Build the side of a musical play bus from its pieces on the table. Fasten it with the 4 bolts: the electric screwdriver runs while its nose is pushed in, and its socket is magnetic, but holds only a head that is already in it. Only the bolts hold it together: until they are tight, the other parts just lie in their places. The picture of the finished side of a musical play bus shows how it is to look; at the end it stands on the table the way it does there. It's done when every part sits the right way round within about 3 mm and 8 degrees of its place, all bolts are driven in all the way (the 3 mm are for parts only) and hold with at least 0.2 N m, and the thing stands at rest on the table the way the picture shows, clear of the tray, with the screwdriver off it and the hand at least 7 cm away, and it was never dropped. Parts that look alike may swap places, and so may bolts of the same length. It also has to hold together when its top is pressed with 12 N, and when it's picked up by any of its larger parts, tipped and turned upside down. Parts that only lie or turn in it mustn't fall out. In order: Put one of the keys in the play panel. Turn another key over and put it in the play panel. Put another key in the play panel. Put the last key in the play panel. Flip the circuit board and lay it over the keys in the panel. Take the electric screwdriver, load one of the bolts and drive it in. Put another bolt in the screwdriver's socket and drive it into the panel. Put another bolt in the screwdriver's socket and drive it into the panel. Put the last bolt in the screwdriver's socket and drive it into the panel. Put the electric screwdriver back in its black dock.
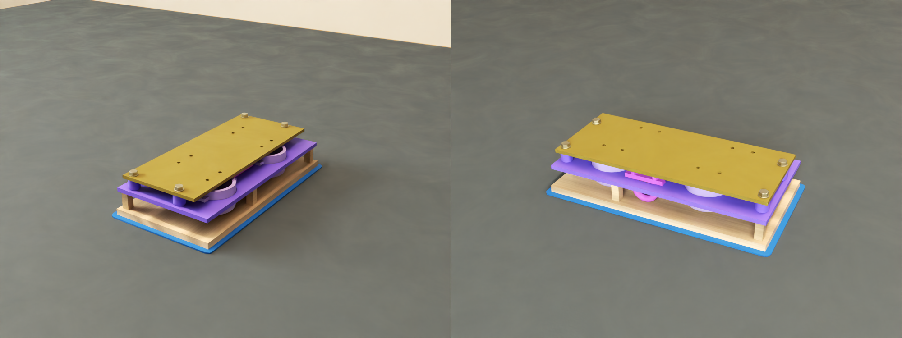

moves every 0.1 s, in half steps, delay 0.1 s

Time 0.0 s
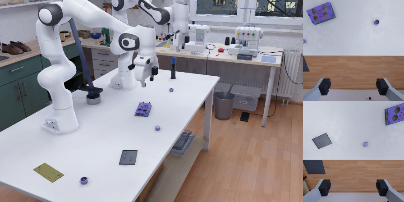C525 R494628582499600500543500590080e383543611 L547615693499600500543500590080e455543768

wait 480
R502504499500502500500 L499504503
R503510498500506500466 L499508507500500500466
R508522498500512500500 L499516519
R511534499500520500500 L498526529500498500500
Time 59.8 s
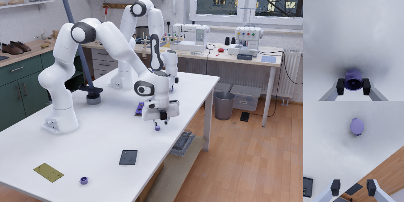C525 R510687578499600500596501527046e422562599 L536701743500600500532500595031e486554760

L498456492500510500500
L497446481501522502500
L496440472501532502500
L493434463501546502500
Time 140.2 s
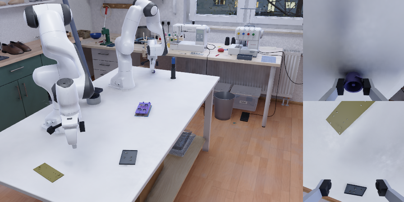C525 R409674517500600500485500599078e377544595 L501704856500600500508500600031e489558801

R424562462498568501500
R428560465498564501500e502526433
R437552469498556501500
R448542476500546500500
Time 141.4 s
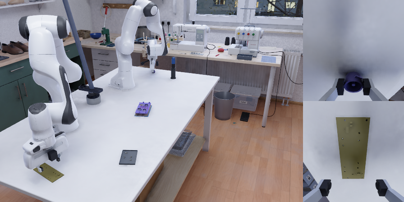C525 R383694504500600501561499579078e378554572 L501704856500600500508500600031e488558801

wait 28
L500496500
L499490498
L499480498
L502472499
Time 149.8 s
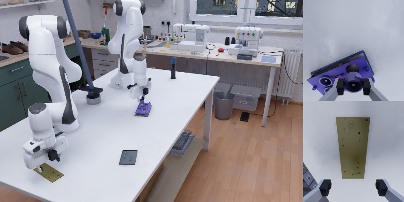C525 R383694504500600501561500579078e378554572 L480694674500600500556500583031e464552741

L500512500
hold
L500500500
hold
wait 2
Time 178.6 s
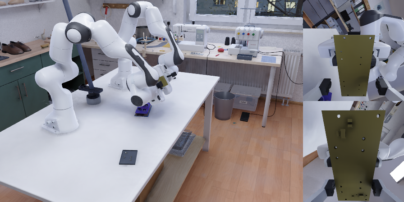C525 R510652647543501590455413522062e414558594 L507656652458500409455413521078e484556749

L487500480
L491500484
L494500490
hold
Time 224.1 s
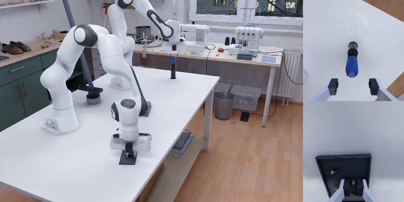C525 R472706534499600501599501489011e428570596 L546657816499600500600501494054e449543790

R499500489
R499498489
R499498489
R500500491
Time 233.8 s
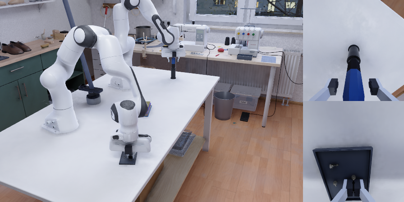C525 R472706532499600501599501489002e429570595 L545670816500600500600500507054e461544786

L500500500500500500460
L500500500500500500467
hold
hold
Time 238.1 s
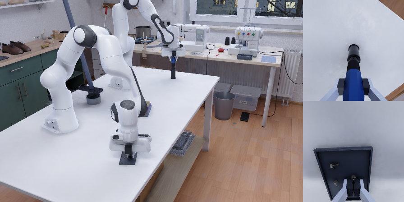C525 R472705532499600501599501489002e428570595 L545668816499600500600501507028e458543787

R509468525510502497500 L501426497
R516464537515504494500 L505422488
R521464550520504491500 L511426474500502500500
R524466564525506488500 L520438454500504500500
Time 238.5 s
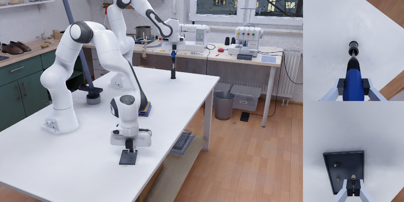C525 R473699536502600507599499488002e424565597 L545654815500600500600500507028e445543791

R529468585533508486500 L530450435497506499500
R529468594538510486500 L536464421498508501500
R527468595541508487500e475480505 L542472411500508500500
R524472597542508486500 L542478406500508500500
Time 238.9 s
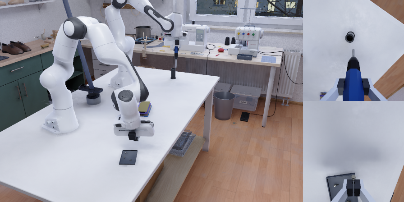C525 R479692553512595528598493481002e417559597 L551643803500600500600500503028e442543791

R521474605546510484500 L537482406500508500500
R518476607547510485500 L532482405499508498500
R512478605545508486500 L528484402499508498500
R508482601545506486500 L522482396499508498500
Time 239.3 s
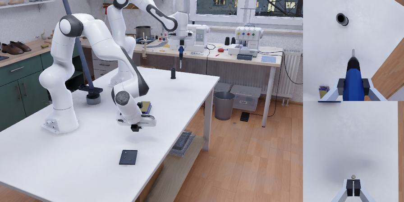C525 R484686574524581554595490472002e412556598 L559639783499600500600501497028e448543787

R505484600545506486500 L514486394500508500500
R499488601548506487500 L510486389500508500500
R495490606551506488500 L508486390498508501500
R489494604551506488500 L503488391498508501500
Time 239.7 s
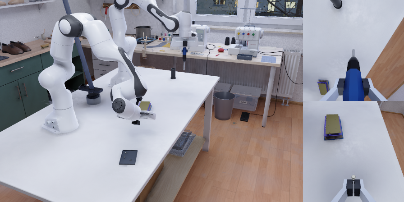C525 R485683596534557574593491464002e412555598 L562636761500600500600500492028e452542783

R486496599548504487500 L500488393500508500500
R487498587543504490500 L493492392500508500500
R490502577535502492500 L488490395499508498500
R494502563528502493500 L481492396499508498500
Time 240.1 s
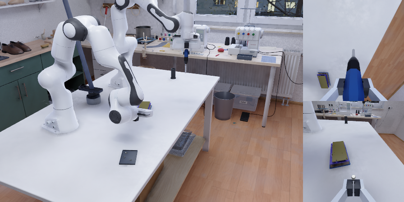C525 R482681616541528587591497459002e416559596 L562634737499600500599501486028e456542777

R495504549520502496500 L476490394498508501500
R497504531512500498500 L473494394498508501500
R499504519506500499500 L472492396500508500500
R502502508 L466494398500508500500
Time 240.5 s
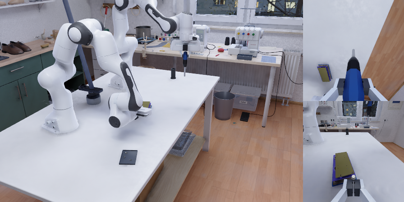C525 R481682627542513590591500458002e421563595 L557633715499600500598501481028e458543772

L461494400500506500500
L454494404499506498500
L449494407497508499500
L444496407498508501500
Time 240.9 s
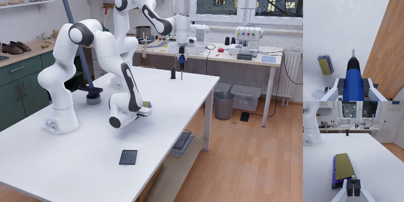C525 R482682628543512590590500457002e421563595 L549632694499600501597501476028e460544766

L441498409500506500500
L436498410500506500500
L437496411500508500500
L435498412500508500500
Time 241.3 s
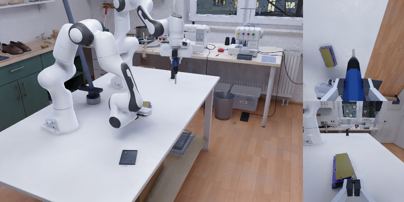C525 R482682628542512590590500457002e421563595 L537631675500600500596500472028e460544761

L433498416498506501500
L428498423498506501500
L428500432500508500500
L425502434
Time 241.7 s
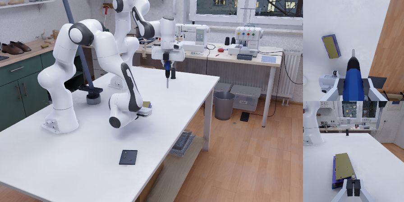C525 R482682628542512590590500457002e421563595 L522631657499600500594501467028e460546755

L418504434500506500500
L413504434498508501500
L413502438498508501500
L417502441500506500500
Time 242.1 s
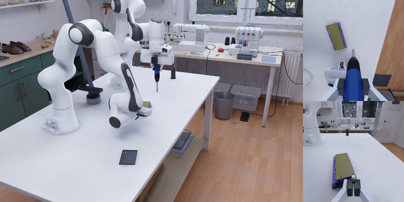C525 R482682628542512590590500457002e421563595 L505632644499600501593501462028e459547750

L417504441500506500500
L425510448
L440518458498504501500
L458522470
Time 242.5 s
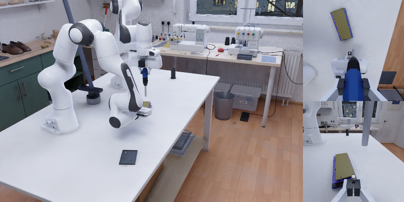C525 R482682628542512590590500457002e421563595 L488633632499600501591501459028e459550743

L471520482500502500500
L484516491
L494510497
L500508500
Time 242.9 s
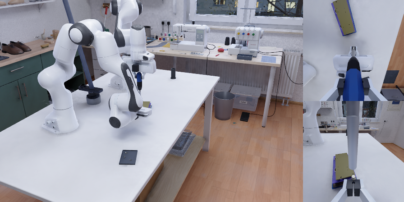C525 R482682628542512590590500457002e421563595 L481638627499600501591501458028e458551740

hold
hold
hold
hold
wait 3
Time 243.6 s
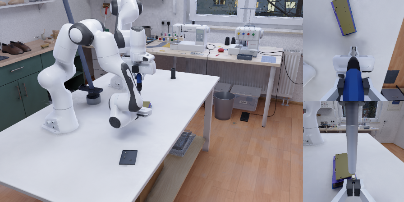C525 R482682628542512590590500457002e421563595 L481639627499600501591501458028e459552739

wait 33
L502504499
L503510501
L504516503
L503514501
L503512501
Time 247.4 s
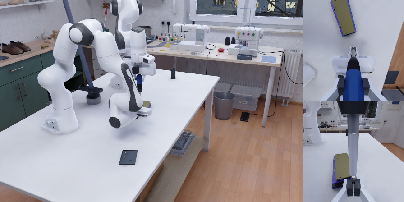C525 R482682628542512590590500457002e421563595 L482641627499600501591501458028e459552739

L501508502
L501506502
R500498500 L500504500
L500506500
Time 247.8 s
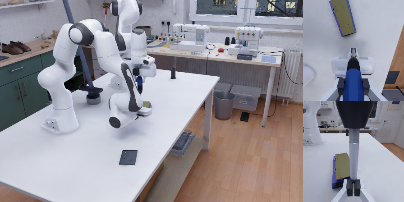C525 R482682628543512590590500457002e421563595 L482643627499600501591501458028e459552738

L500508500
L500512500
L500512500
L500512500e493502495
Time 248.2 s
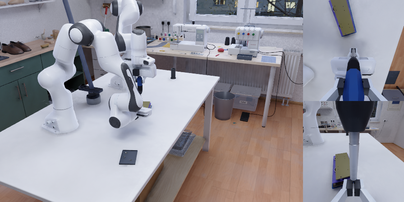C525 R482682628543512590590500457002e421563595 L482644627499600501591501458028e459552738

hold
L500510500499502498500
hold
hold
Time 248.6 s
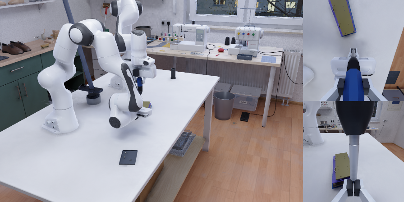C525 R482682628543512590590500457001e422563595 L482644627499600501590501457028e459553737

L501508502
hold
hold
L500506500
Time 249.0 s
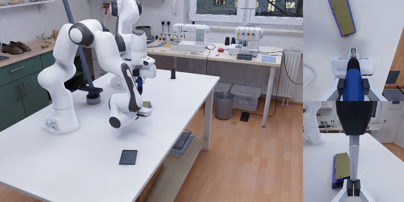C525 R482682628543512590590500457001e422563595 L482644627499600500590501457028e458552738

L500504500
L500502500
L500500500
L500500500
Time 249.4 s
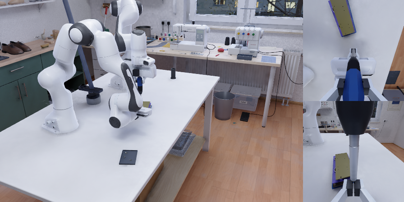C525 R482682628543512590590500457002e421563595 L482644627499600501590501457028e458552738

L500500500
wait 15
L500496500
L500490500
L500482500
L500476500
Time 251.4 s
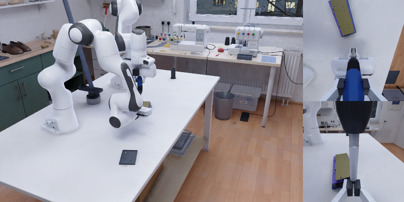C525 R482682628542512590590500457002e421563595 L482643627499600500590501457028e458552738

L500478500
L500488500
hold
hold
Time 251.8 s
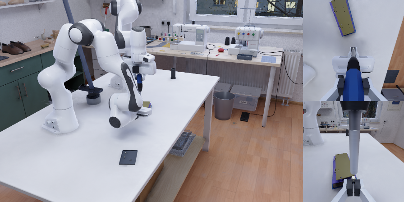C525 R482682628542512590590500457002e421563595 L482640627499600500590501457028e458551739

L500498500
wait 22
R500500500503500498500
R500500500508500498500
R499502503511500496500e518518495
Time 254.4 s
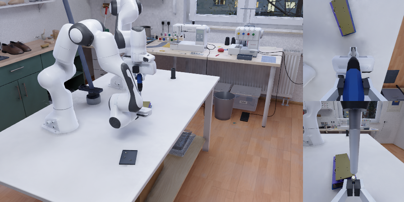C525 R482682628543510590590500457002e422563595 L482640627499600500590501457028e458551739

R501500502514500492500
R501500502512500493500
R502500499509500495500
hold
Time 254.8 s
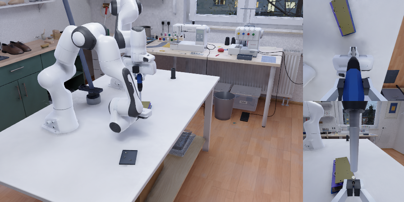C525 R482682628543501590590500457002e425567593 L482640627499600500590501457028e458551739

hold
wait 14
L500500500
L500506500
L500514500
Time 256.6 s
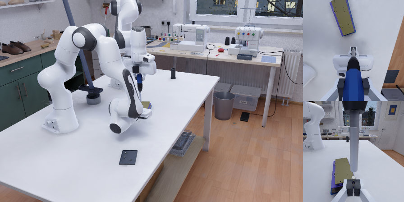C525 R482682628543500590590500457002e426568592 L482640627499600500590501457028e458551739

L500516500
L500514500
L500508500
L500506500
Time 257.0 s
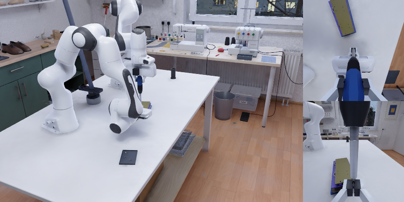C525 R482682628543500590590500457002e426568592 L482643627499600500590501457028e458552738

R500498500 L500504500
L500506500
L500506500
L500508500
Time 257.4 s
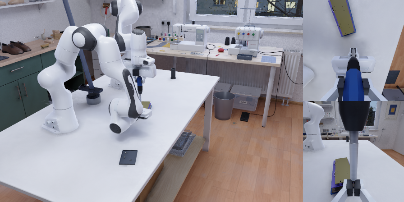C525 R482682628543500590590500457002e426568592 L482644627499600500590501457028e458552738

L500510500
hold
hold
hold
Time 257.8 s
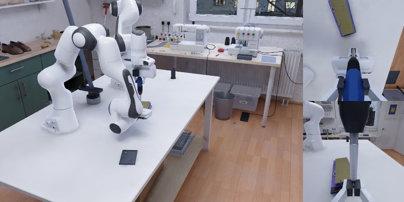C525 R482682628543500590590500457002e426568592 L482644627499600501590501457028e459552737

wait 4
L500504500
L500502500
L500500500
L498498501
hold
